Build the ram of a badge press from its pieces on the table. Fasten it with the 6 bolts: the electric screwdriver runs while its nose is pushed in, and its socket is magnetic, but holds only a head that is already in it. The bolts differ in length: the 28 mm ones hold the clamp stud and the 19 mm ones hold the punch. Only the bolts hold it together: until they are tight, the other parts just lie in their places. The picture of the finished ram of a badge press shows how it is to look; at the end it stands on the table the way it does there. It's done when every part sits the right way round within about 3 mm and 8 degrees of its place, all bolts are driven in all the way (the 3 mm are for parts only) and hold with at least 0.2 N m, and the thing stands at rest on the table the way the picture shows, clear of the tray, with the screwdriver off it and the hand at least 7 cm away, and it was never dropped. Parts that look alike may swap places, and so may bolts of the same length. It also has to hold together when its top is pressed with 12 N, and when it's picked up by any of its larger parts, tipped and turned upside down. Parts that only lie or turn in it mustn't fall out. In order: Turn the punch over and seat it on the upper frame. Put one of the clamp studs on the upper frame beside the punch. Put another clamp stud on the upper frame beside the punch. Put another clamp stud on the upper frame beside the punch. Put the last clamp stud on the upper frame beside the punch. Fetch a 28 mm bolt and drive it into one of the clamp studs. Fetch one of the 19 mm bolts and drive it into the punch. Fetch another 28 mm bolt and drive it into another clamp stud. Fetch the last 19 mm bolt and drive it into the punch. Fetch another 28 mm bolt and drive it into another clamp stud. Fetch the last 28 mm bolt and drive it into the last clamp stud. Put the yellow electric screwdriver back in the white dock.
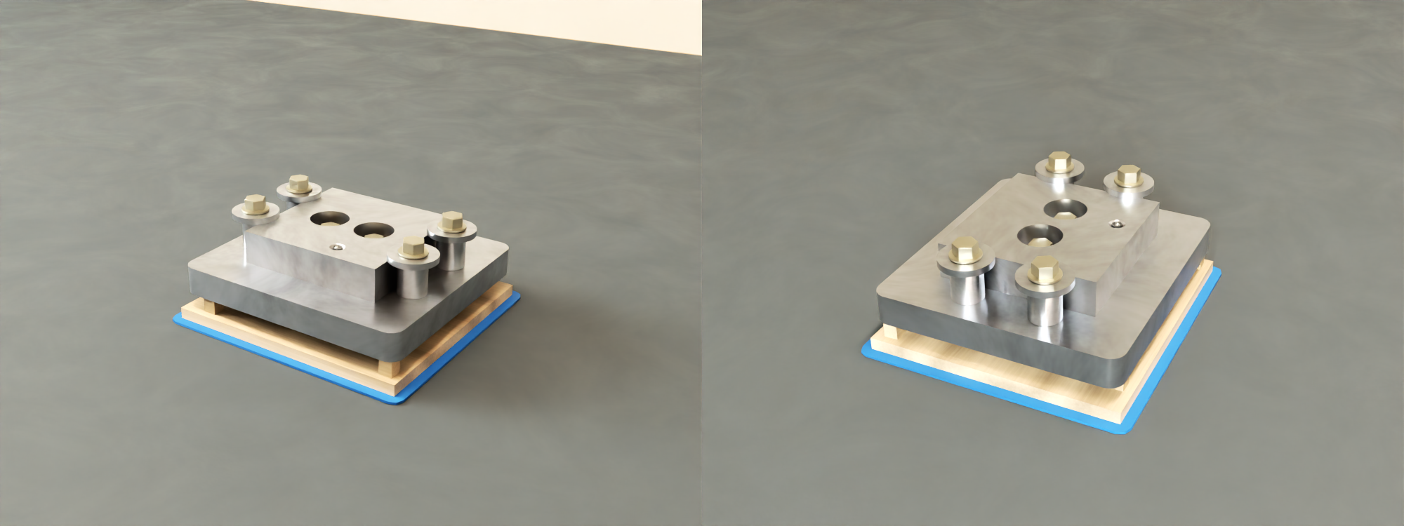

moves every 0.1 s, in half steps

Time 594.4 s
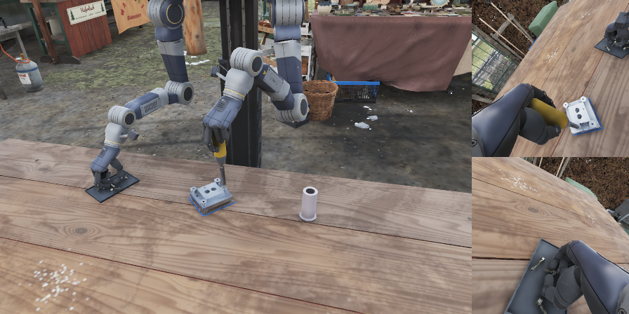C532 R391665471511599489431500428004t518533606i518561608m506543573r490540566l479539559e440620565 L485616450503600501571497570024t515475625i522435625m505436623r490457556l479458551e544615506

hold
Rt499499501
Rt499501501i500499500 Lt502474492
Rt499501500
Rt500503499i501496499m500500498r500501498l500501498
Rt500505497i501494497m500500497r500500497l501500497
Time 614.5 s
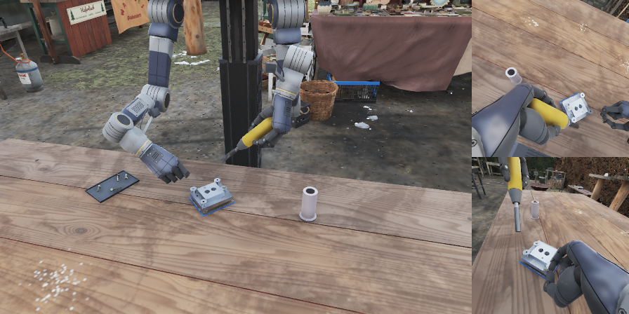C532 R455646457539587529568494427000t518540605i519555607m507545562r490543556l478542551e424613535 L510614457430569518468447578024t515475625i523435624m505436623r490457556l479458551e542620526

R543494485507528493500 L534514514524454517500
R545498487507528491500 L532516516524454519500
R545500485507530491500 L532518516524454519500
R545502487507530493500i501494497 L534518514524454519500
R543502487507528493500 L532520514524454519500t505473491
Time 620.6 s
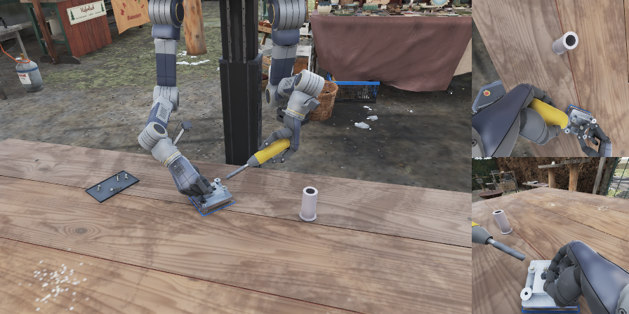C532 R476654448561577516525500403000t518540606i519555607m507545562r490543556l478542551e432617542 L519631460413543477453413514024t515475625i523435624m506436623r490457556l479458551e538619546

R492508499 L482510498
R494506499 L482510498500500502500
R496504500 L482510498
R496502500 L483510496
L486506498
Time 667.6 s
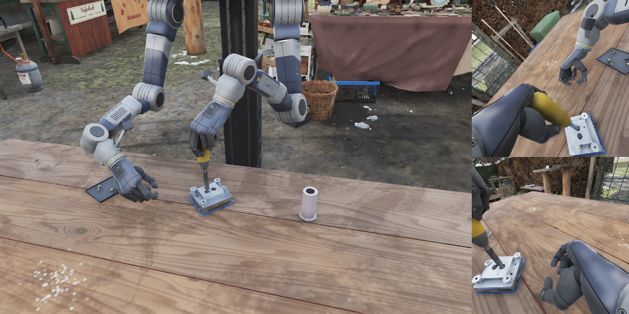C532 R438647438565575516525500403011t518528606i518566608m506544574r490540566l479539559e420610529 L475617445493600505571501570020t517472625i523434625m507439623r490457556l479458551e542613502

Lm500503499
Li499513496
Lt501484496
Lt501485496m500502499
Li498512496
hold
Lt501486496
Lt501485496
Li499513496
Lt501484496
hold
hold
hold
hold
Lt501485496i498512496
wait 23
Lm500502500
hold
hold
hold
hold
hold
hold
hold
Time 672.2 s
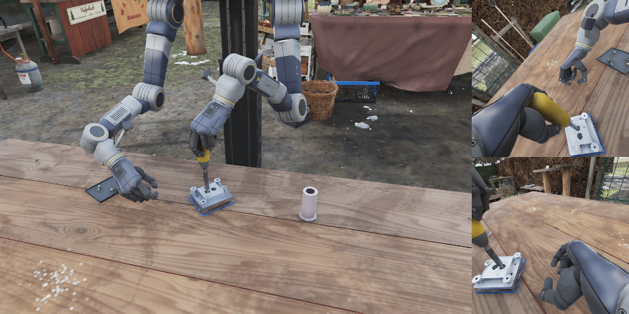C532 R438647438565575516525500403011t518528606i518566608m506544574r490540566l479539559e420610529 L475617445493600505571501570020t517472625i523434625m507439624r490457556l479458551e542613502

L500498504t501486496
L498492504
L498492502
L500492502
L500496504
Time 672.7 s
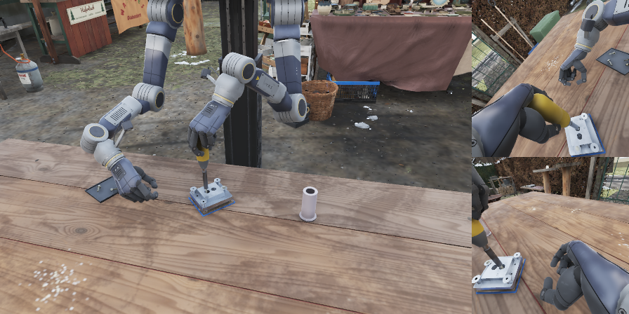C532 R438647438565575516525500403011t518528606i518566608m506544574r490540566l479539559e420610529 L474616445494600505571501570020t516472625i523434625m507439624r490457556l479458551e542613501

L500500502
L500502502i499511496
L500502500m500501499
L502504500t502486496
Lt502485496i498512496m500502499
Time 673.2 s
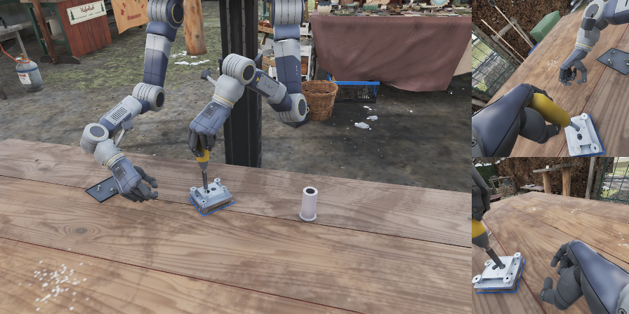C532 R438647439565575516525500403011t518528606i518566608m506544574r490540566l479539559e420610529 L474617445493600505571501570020t516472624i523434625m507438624r490457556l479458551e542613501

Lt502483495i498513496m499503499
Lt503481495i498514496m499504499
Lt503481494
Lt503480494i498516495m500505498
Lt503481494
Lt503482495i498515496
Lm500504499
Lt503483495m500503499
Li499513496
Lt502485496i499512496m500502499
Lt502486496i499511496
Lt501487497i499510497m500501500
Li498511497
Li498512496m500501499
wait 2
Lt502485496i499512497
Lt502484495m500502499
Lt502483495i498513496m500503499
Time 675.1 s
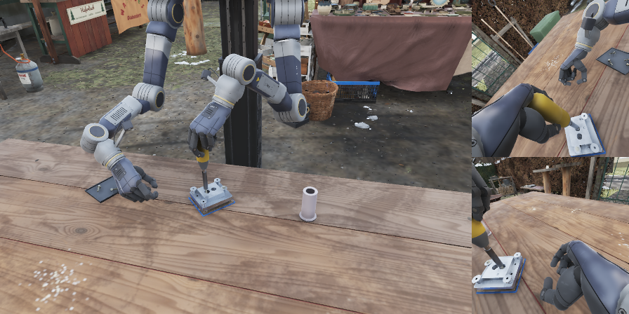C532 R438647438565575516525500403011t518528606i518566608m506544574r490540566l479539559e420610529 L474617445493600505571501570020t516472624i523434625m507439624r490457556l479458551e542613501

Lt502484496
Lt502485496
Li499513496
Lm500502499
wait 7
Li498512496
hold
Lt503485496
hold
Li499513496
Lt503484495
hold
Li498513496
Lt502483496
Lt502482495i498514495m500503499
hold
Lt503483495i498514496
hold
Li498513496m500502499
Lt502484496
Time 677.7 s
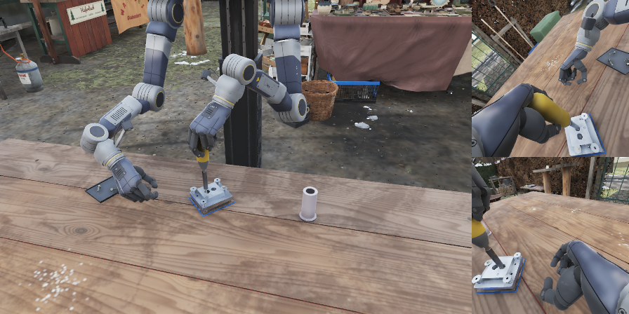C532 R438647438565575516525500403011t518528606i518566608m506544574r490540566l479539559e420610529 L474617445493600505571501570020t517472625i523435625m507439624r490457556l479458551e542613501

Lm500502500
Lt502485496
hold
Li498512496
Lt502486496m500501499
L500500502i499511497
L500498502
L500494502t502485496i499512497
L500492502i498513496
L500492502
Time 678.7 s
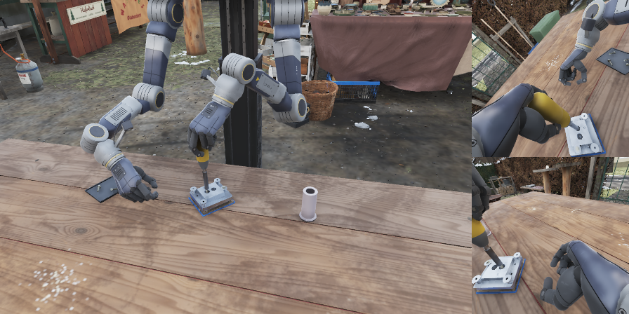C532 R438647438565575516525500403011t518528606i518566608m506544574r490540566l479539559e420610529 L474616445494600506571501570020t517472625i523434626m507439624r490457556l479458551e541613501

hold
Lt502486496i498512496
hold
hold
Lt502485496i499513496
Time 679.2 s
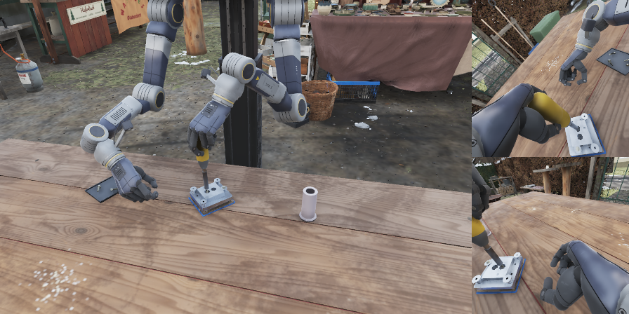C532 R438647438565575516525500403011t518528606i518566608m506544574r490540566l479539559e420610529 L474616445494600505571501570020t517472625i523434625m507439623r490457556l479458551e541613501

hold
Lm500502500
Li498513496
hold
Lt501486496i498512496
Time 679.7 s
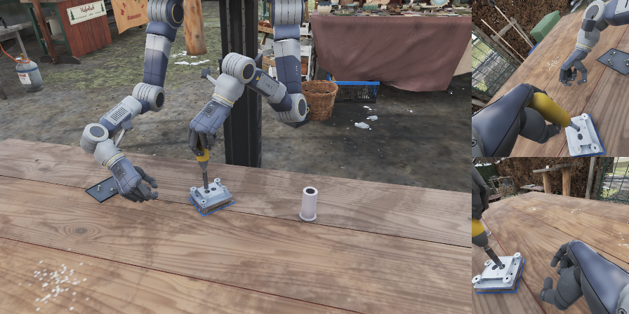C532 R438647438565575516525500403011t518528606i518566608m506544574r490540566l479539559e420610529 L474616445494600505571501570020t517472625i523434625m507439624r490457556l479458551e541613501

Lm500501500
Lt501487497
Li499511497
hold
Lt502487497
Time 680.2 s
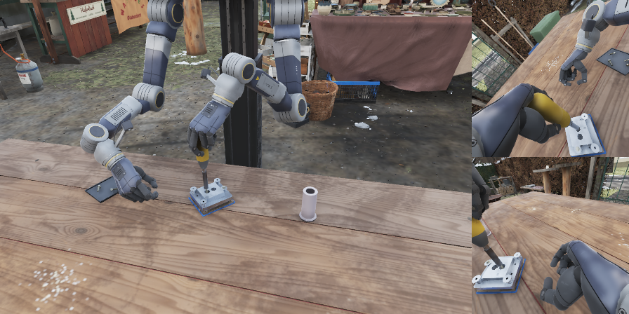C532 R438647438565575516525500403011t518528606i518566608m506544574r490540566l479539559e420610529 L474616445494600505571501570020t516472625i524434626m507439624r490457556l479458551e541613501

Lt502488497i498509497m500500499
Lt501489497
Lt501490498i499508498
Lt501489497i499510497
Lt502487497i499512497m500502500
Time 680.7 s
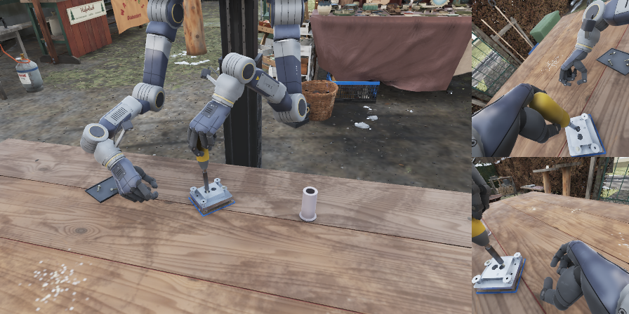C532 R438647438565575516525500403011t518528606i518566608m506544574r490540566l479539559e420610529 L474616445494600505571501570021t516472625i524434626m507438624r490457556l479458551e541613501

hold
Lt502486496i498513496m500503499
Li498511497
Lt502488497i498510497m500501500
Lt502489497i499509497
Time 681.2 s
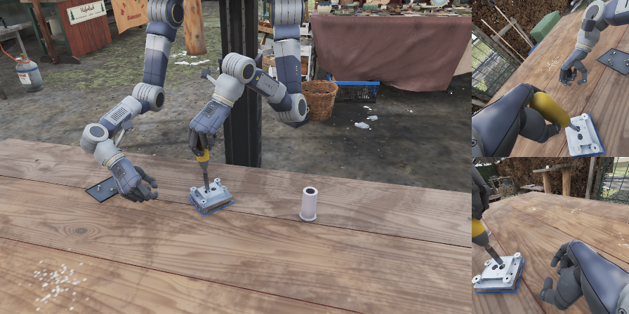C532 R438647438565575516525500403011t518528606i518566608m506544574r490540566l479539559e420610529 L474616445494600505571501570020t516472625i523434626m507439624r490457556l479458551e541613501

Li499509498
Lt502490498
hold
Lt501491498i499509498
Lt501492498i499508498m499500500
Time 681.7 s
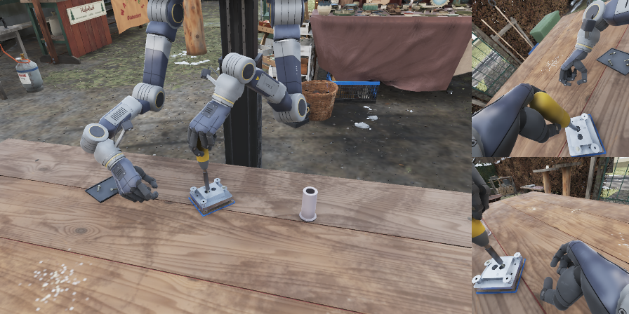C532 R438647438565575516525500403011t518528606i518566608m506544574r490540566l479539559e420610529 L474616445494600505571501570020t517472625i524434626m507439624r490457556l479458551e541613501

Lt500493498i499507498m500499500
Lt500494498i499506498r500501501l500501501
Lm500499500r500501502l500501502
Lt502493499i499507498m499500500
Lt502490497i499509497m499502499
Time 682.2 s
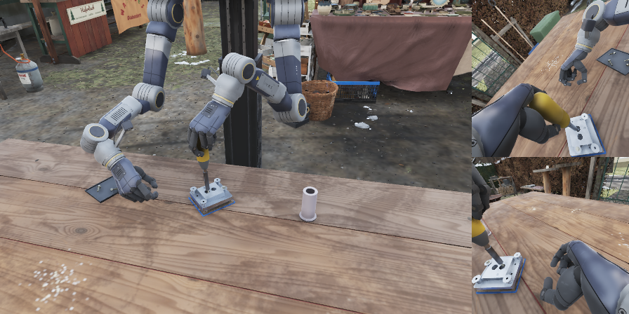C532 R438647438565575516525500403011t518528606i518566608m506544574r490540566l479539559e420610529 L474616445494600505571501570021t516472625i524434626m506438624r490458558l479459553e541613501

Lt503486497i499511497m500504499r500500499l500500499
hold
Li498511497l500499499
Lt502488497i498510497m500502499r500499499l500499499
Lt502490497i498509497m500501499
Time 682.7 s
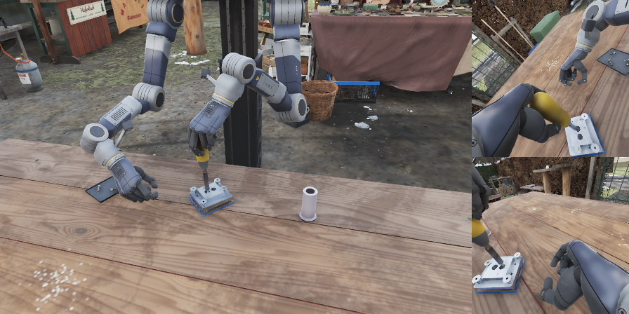C532 R438647438565575516525500403011t518528606i518566608m506544574r490540566l479539559e420610529 L474616445494600505571501570020t516472625i524434626m506440624r490457556l479458551e541613501

Lt502491498i499508498
Lt502492498m500499500
Lt501490498i499509498m500501500
hold
Lm500501500
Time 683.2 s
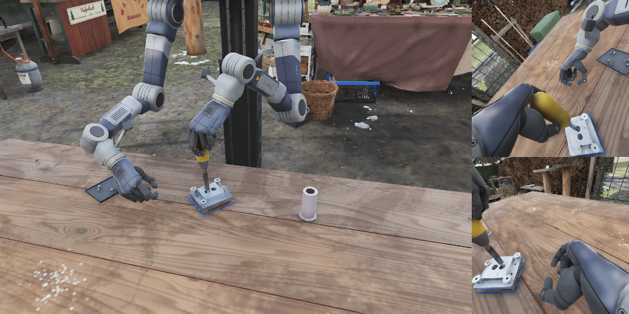C532 R438647438565575516525500403011t518528606i518566608m506544574r490540566l479539559e420610529 L474616445494600505571501570020t516472625i524434626m506440624r490457556l479458551e541613501

Lt502491498i499508498
Lt501493498i499507498m500499500
Lt501494498i499506498r500501501l500501501
hold
Li499507498r500501502l500501502
Lt501489498i499509498m500502500r500500501l500500501
Lt502485497i498511497m500503499
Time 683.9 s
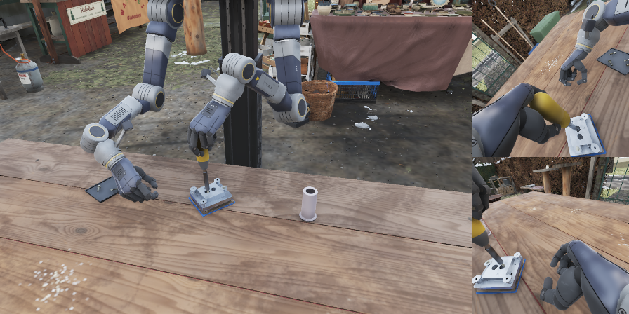C532 R438647438565575516525500403011t518528606i518566608m506544574r490540566l479539559e420610529 L474616445494600505571501570020t516472625i524434626m506439624r490458558l479459553e541613501

L498494504t502485496m500503499r500499499l500499499
L496494504t502486496m500503499r500499498
Lt502489497i499510497m500502499l500500498
Lt502491498i499509498m500501500l500500499
L500500502t501492498
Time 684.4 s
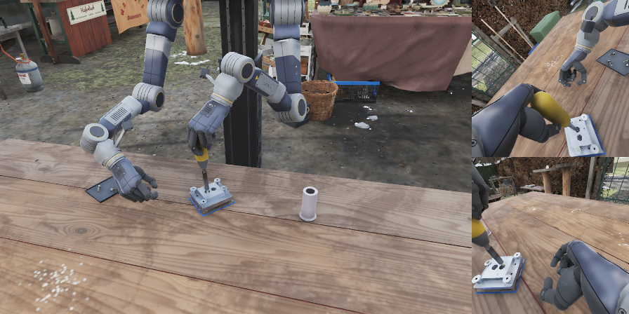C532 R438647438565575516525500403011t518528606i518566608m506544574r490540566l479539559e420610529 L474616445494600505571501570020t517472625i523434626m506440624r490457556l478458551e541613501

L500502502i499508498
L500504504t501493498m500499500r500501501l500500501
L502504504i500507498r500501502
L502504502t500494498l500501502
Lt500492499i499509498m500501500
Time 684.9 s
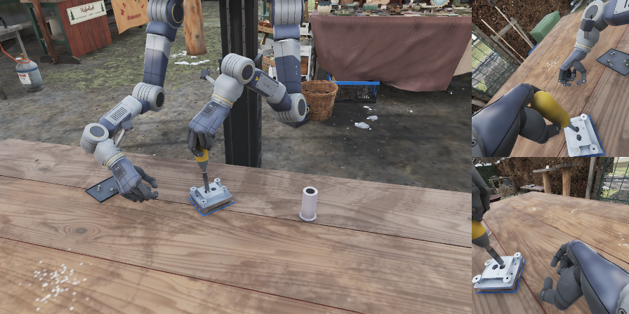C532 R438647439565575516525500403011t518528606i518566608m506544574r490540566l479539559e420610529 L474617445493600505571501570021t517472624i524434626m506439624r490458558l478459552e541613501

Lt500489498i498510497m500502499
Lt501486497i498511497m500503499r500500499l500499499
Lt501487497i498509497
Lt501489498i499509498m500501500r500499498l500499498
Lt501490498i499508498
Lt501491498
Lt501493498i499507498m500499500r500500501l500500501
Lt501494498r500501502l500501501
Lt500495499i499506499r500501503l500501502
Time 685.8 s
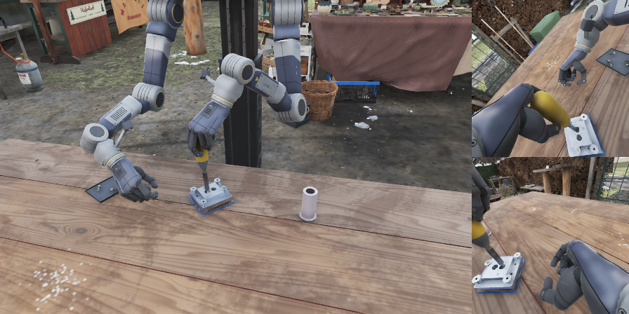C532 R438647438565575516525500403011t518528606i518566608m506544574r490540566l479539559e420610529 L474617445493600505571501570020t516472625i524434626m506439624r490457557l478458552e541613501

Lt500493499i499508498r500501502l501501502
Lt501489497i499510497m500502499l500500501
Lr500500499l500500499
Lt502490498i499508498r500499498l500499498
Lt502489498i498510498
Lt502488497i498511497m500502499r500499498
Li498511497m500502500
Lt501489497i498509497m500501500
Lt501490498
Lt502491498i499508498m500499500
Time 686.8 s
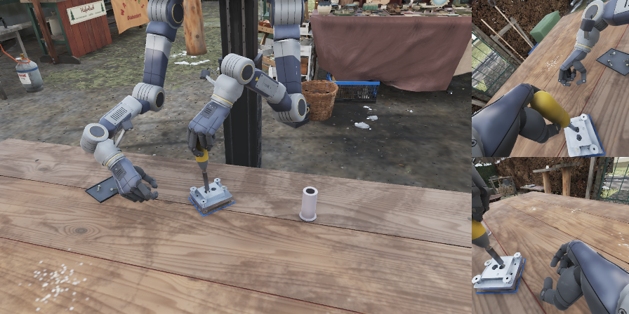C532 R438647438565575516525500403011t518528606i518566608m506544574r490540566l479539559e420610529 L474617445493600505571501570019t516472625i524434626m506440624r490457556l479458551e541613501

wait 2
Li498509498m500501500
Li498510498
hold
Li499509498
Lt501492498i499508498m500499500
Lr500501501
Lt501493499i499507498l500501501
Lr500501502
Li499508498m500501500
hold
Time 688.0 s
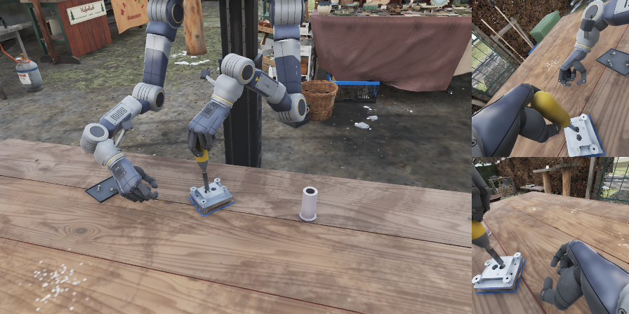C532 R438647438565575516525500403011t518528606i518566608m506544574r490540566l479539559e420610529 L474617445493600505571501570020t516472625i524434626m506440624r490458558l479459552e541613501

Li499507498
Lt501493498m500499500l500500501
Lt500494498i499506498r500500501
Li499506499l500500502
Lt501493498i499508498m500501500r500501501
Lt501488497i498510497m500503499l501500500
Lt502485497i498512497m500504499r500500499l500500498
Lr500499498
Lr500499498
Lt502488497i499510497m500502499r500499498l500499499
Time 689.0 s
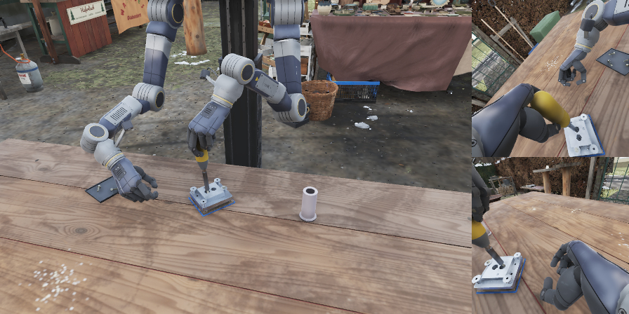C532 R438647438565575516525500403011t518528606i518566608m506544574r490540566l479539559e420610529 L474617445493600505571501570019t516471625i524434626m506440624r490457557l479459552e541613501

Lt502491498i499508498m500501500l500499499
Lt502494498i499507498m500499500
Lt501495499i499506499r500500501l500500501
Lt500495499m500498501r500501502l500501502
Lt500494499i499507498m500499500r500501503l500501503
Lt501493499m500501500l500501501
Lm500501499
Lt502492498
Lr500500499
L500498502
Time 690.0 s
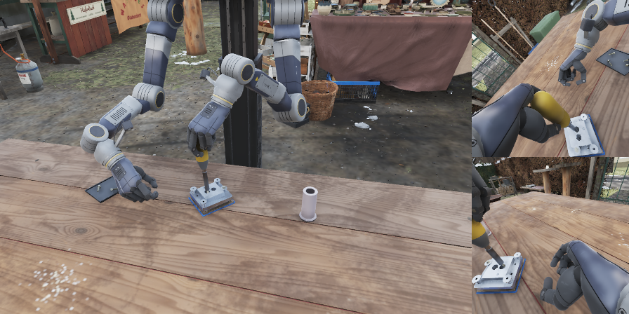C532 R438647438565575516525500403011t518528606i518566608m506544574r490540566l479539559e420610529 L474617445493600505571501570020t516472625i524434626m506439624r490458559l478460553e541613501

L500494502t502491498i499509498m500501500
L500492500t502489498i498510498m500502500r500499499l500499499
L500490500i498511497r500499498
Li498509497l500499498
Lt502491498i499508498m500500499
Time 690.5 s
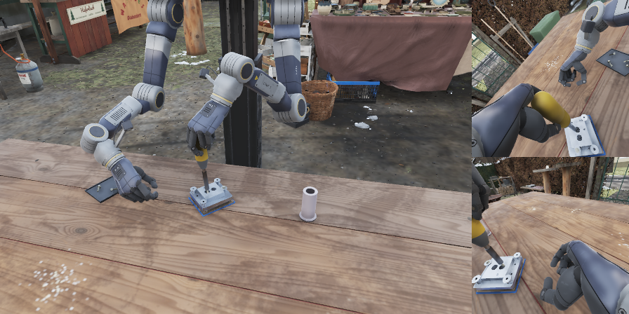C532 R438647438565575516525500403011t518528606i518566608m506544574r490540566l479539559e420610529 L473616445494600506571501570020t516472625i523434626m506440624r490457557l478459552e541612500

Lt501493498i500506498m500499500
L502496502t500494499m500498501r500501502l500501502
Lt500496499i500505499r500501503
Li499505499r500501504l501501503
Lm500499500l501501503
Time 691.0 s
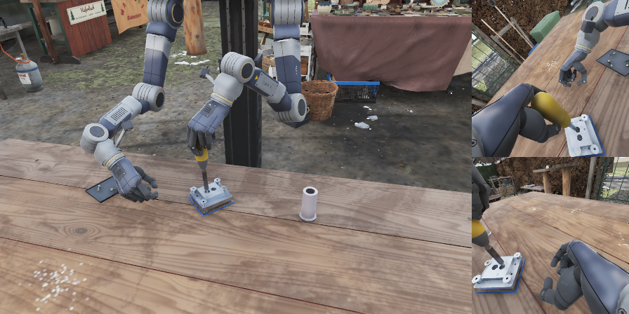C532 R438647438565575516525500403011t518528606i518566608m506544574r490540566l479539559e420610529 L474616445494600505571501570021t516473625i524434626m506439625r490458559l478459553e541612500

Lr500501502
Lt500496499i499504499r500501502l500501502
hold
Lt501494499i499506499l500500501
Li499507498m500501499
